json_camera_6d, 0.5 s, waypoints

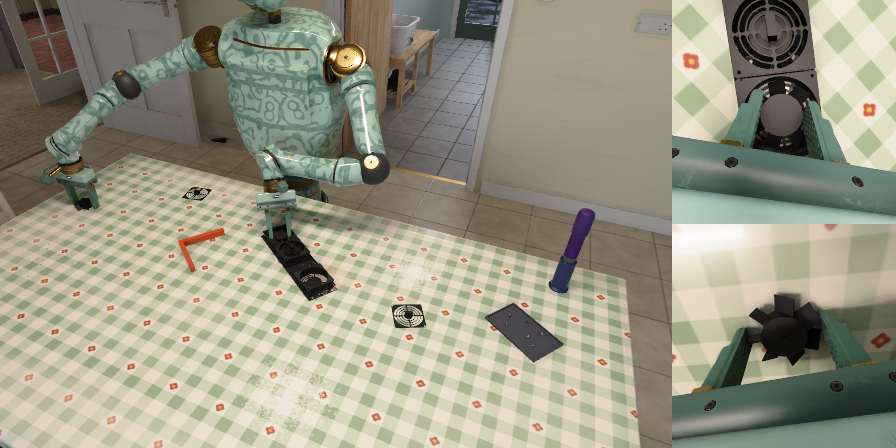R -806 -68 1476, -1 81 58, -96 -17 23, 68. L -161 27 1319, 10 99 11, -98 12 -15, 40. Base. Camera 821, 1 -81 -58
{"right": {"position": [-0.806, -0.068, 1.476], "rotation": [-0.286, 0.555, -0.781, -0.958, -0.173, 0.228], "gripper": 0.068}, "left": {"position": [-0.161, 0.027, 1.319], "rotation": [0.160, 0.092, -0.983, -0.982, 0.121, -0.149], "gripper": 0.040}, "base": [0.000, 0.000, 0.000]}

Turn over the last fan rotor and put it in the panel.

{"right": {"position": [-0.790, -0.111, 1.441], "rotation": [-0.303, 0.562, -0.769, -0.952, -0.143, 0.270], "gripper": 0.064}, "left": {"position": [-0.161, 0.027, 1.319], "rotation": [0.162, 0.093, -0.982, -0.981, 0.120, -0.150], "gripper": 0.055}, "base": [0.000, 0.000, 0.000]}
